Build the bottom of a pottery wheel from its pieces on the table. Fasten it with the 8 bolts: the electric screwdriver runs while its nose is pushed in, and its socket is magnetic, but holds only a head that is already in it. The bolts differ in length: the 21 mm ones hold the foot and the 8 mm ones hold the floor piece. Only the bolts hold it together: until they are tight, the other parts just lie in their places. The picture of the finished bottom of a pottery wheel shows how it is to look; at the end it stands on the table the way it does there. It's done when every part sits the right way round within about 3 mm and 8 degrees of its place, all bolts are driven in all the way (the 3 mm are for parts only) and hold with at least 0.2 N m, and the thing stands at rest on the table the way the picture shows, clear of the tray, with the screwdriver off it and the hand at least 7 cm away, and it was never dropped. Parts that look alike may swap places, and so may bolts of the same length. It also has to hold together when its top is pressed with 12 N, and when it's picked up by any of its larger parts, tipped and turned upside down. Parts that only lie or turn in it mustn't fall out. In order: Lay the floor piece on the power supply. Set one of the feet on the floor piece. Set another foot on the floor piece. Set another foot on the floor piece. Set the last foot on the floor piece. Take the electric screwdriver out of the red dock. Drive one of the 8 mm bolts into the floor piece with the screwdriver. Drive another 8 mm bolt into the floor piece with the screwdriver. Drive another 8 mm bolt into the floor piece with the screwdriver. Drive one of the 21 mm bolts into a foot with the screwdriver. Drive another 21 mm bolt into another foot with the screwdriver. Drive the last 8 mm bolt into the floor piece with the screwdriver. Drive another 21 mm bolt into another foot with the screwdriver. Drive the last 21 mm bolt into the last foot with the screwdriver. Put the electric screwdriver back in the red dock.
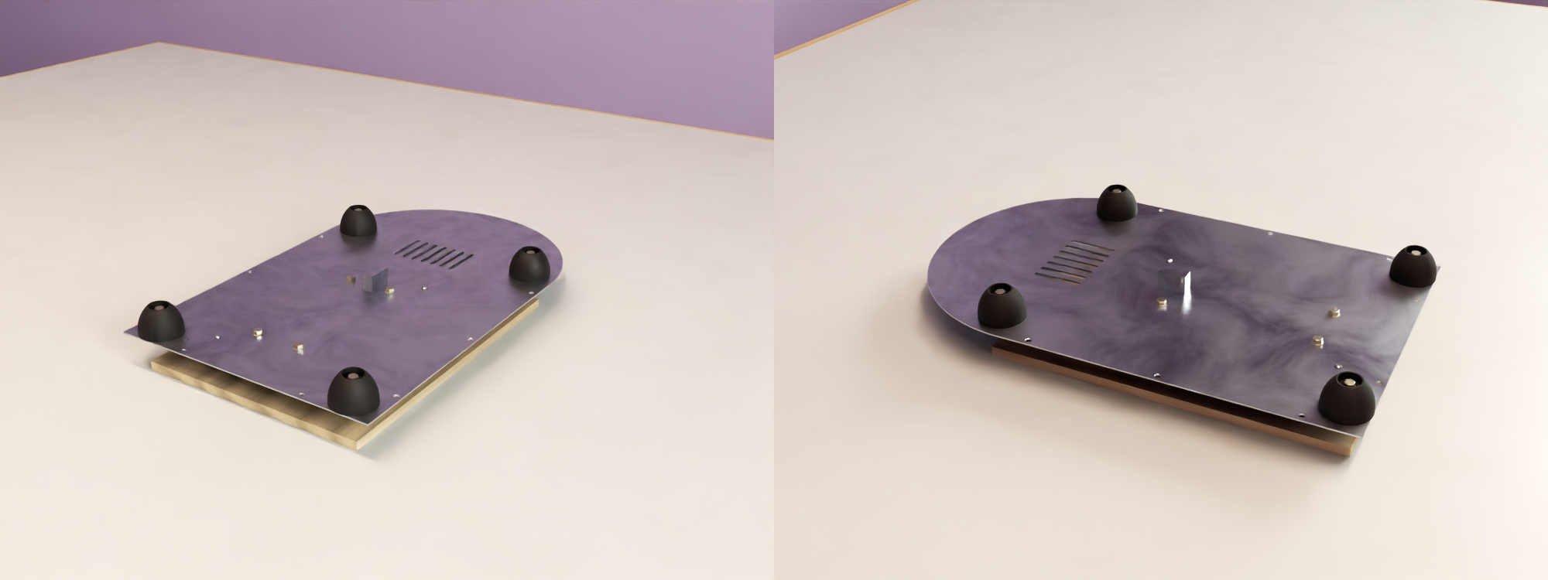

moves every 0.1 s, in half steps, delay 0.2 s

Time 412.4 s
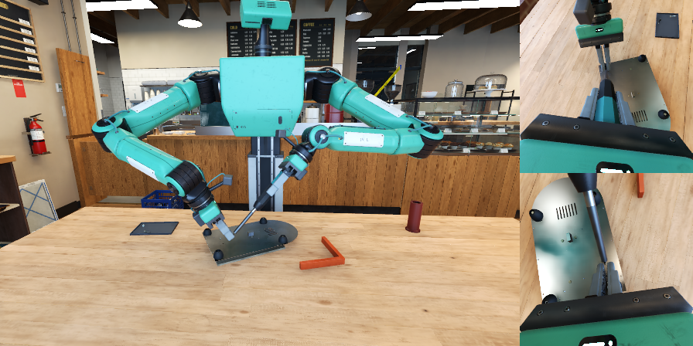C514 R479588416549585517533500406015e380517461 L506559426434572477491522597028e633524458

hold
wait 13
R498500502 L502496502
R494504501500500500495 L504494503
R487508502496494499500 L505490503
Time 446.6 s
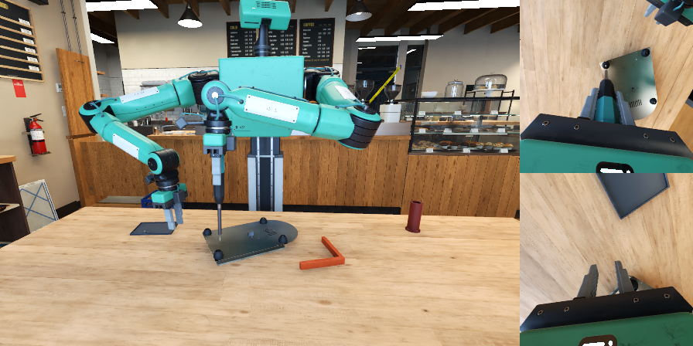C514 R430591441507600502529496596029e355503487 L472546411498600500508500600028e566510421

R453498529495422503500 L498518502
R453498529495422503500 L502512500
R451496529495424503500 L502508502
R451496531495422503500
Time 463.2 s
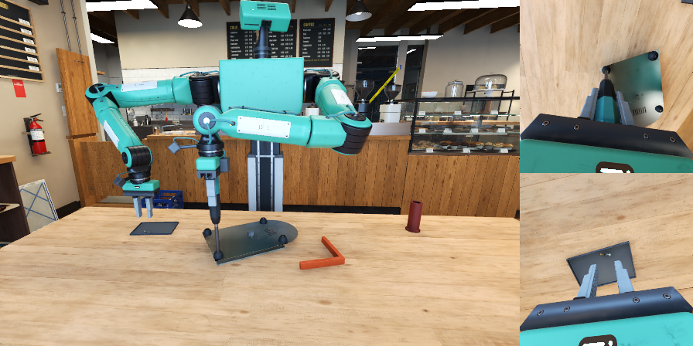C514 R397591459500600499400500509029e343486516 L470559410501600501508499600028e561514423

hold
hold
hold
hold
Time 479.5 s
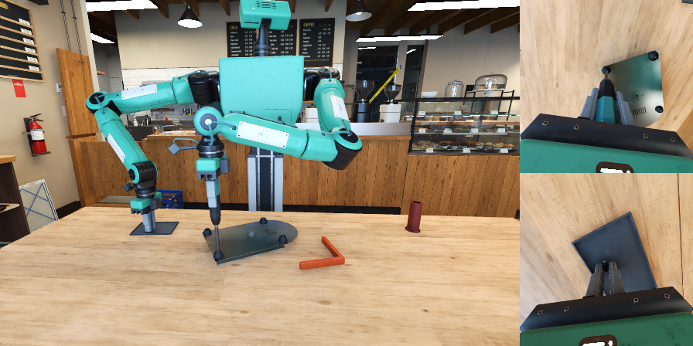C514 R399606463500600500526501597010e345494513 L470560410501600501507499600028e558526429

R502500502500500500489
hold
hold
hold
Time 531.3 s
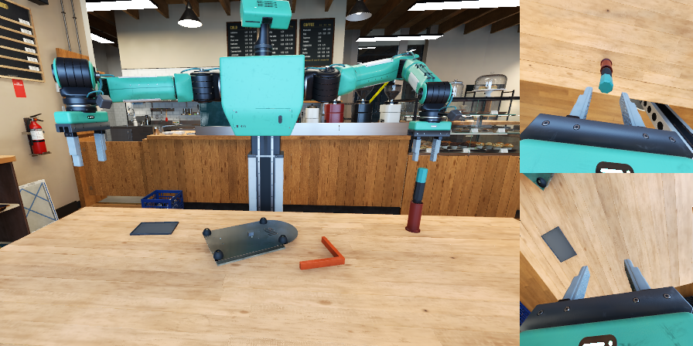C514 R390532413500600500475500403060e348480495 L640541460499600500400499508048e660454545

L500482502
hold
hold
hold
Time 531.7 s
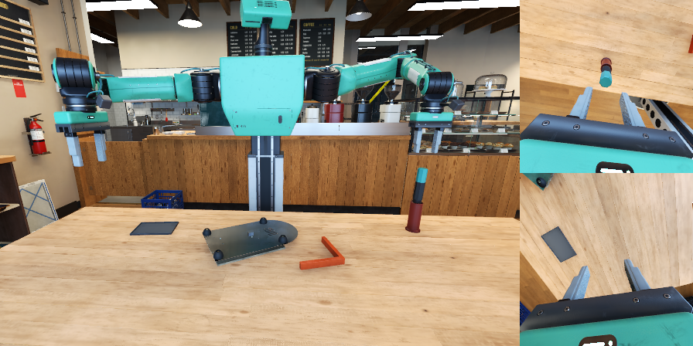C514 R390532412500600500475500403060e348480495 L640535460499600500400499508048e659453547

hold
hold
hold
hold
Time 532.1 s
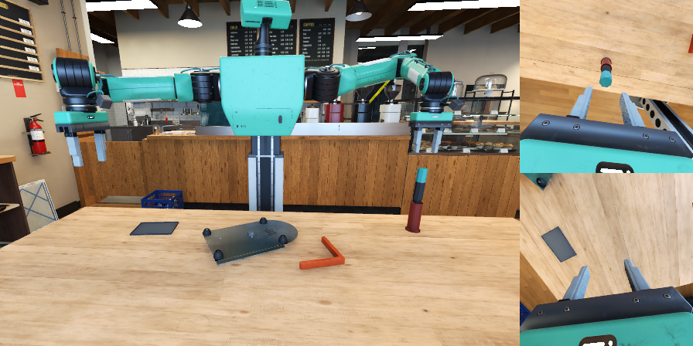C514 R390532412500600500475500403060e348480495 L640535460499600500400499508048e659453547

hold
hold
hold
hold
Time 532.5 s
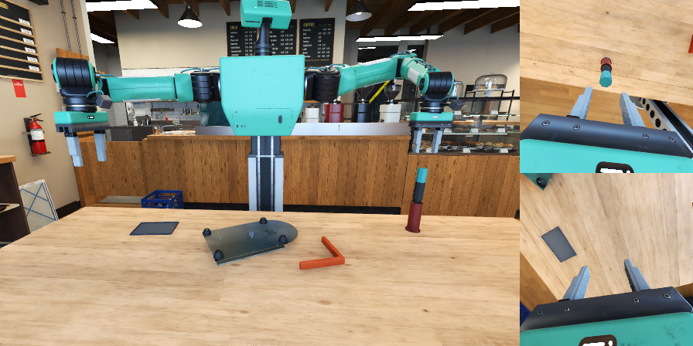C514 R390532412500600500475500403060e348480495 L640535460499600500400499508048e659453547

done
